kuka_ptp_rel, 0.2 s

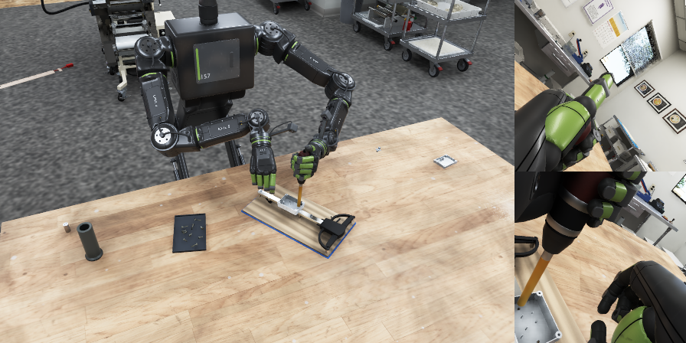R joints 55 6 -68 92 0 -98 83, 560 13 95, 30 -1 -95, 90 -33 29, 2, tips 18 35 106, 18 59 108, 7 44 74, -10 40 66, -22 39 59. L joints 60 39 -76 83 39 22 118, 592 35 234, -1 -99 13, -99 -1 -12, 0, tips 67 -95 80, 21 -40 77, 5 -35 72, -11 -34 70, -29 -46 76. Torso joints 363. Base. Camera 1404 -378 907, -73 30 -62, 37 93 1

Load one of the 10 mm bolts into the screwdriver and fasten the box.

R: GRIP(1.4)
L: PTP_REL {A1 -0.14, A2 -0.28, A3 -0.07, A4 -0.44, A5 -0.09, A6 0.26, A7 -0.06}
